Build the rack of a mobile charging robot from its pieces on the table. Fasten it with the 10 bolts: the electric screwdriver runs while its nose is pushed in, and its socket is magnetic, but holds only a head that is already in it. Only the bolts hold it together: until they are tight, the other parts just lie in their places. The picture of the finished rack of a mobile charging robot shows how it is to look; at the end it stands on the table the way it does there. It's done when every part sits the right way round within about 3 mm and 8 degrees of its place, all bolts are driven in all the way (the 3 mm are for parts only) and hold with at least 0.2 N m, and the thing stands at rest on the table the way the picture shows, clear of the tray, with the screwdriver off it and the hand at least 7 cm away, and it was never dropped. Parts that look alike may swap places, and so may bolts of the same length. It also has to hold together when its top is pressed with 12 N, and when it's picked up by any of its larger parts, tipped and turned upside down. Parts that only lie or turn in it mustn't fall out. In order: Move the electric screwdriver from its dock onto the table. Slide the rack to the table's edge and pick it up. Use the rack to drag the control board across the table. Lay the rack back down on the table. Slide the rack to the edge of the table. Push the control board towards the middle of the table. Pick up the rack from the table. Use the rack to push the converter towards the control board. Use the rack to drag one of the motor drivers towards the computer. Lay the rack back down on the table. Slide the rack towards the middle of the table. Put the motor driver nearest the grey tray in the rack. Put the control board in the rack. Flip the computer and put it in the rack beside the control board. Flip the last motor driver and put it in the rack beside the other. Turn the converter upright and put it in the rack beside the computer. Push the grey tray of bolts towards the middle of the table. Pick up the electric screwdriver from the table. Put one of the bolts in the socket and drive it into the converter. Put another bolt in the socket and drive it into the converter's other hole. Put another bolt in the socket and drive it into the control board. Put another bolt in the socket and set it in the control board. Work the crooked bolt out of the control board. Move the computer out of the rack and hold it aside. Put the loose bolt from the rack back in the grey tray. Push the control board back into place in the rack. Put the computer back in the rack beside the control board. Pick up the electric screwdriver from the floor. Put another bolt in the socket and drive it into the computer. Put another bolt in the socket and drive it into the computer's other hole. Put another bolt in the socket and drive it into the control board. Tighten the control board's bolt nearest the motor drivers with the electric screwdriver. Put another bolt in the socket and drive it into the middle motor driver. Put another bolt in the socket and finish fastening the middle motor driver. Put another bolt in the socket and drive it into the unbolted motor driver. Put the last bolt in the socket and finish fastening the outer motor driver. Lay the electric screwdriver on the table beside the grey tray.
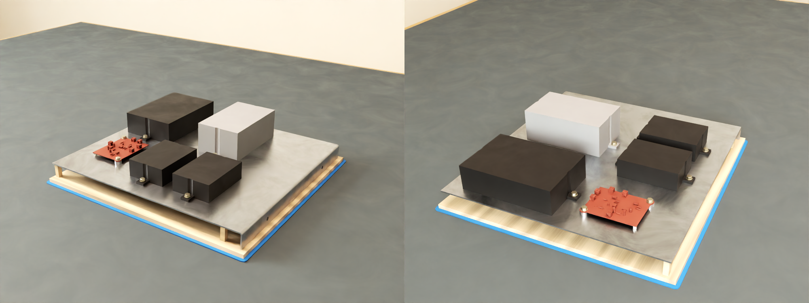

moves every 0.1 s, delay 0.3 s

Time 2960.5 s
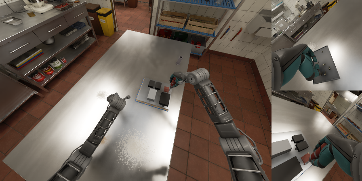C558 R571638353499600499481501598026t515524624i524564625m506566626r490543555e610615249 L458670327499600501570502429002t517466607i518440608m506457574r490460566e428644233 E501559

hold
hold
Rt504532489
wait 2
R499504500
R499505500
R499505499
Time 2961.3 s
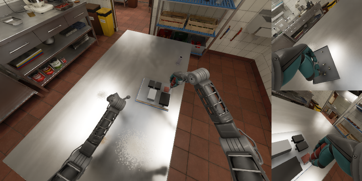C558 R571638353499600499481501598026t515524624i524564625m506566626r490543555e610615249 L458670327499600501570502429002t517466607i518440608m506457574r490460566e428644233 E501559

hold
R499505499
hold
R499505499i497485496
R499505499
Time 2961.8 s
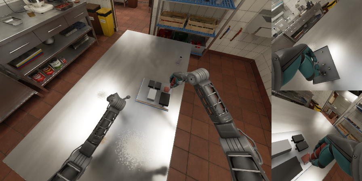C558 R571638353499600499481501598026t515524624i524564625m506566626r490543555e610615249 L458670327499600501570502429002t517466607i518440608m506457574r490460566e428644233 E501559

R499506499i497485495
hold
hold
hold
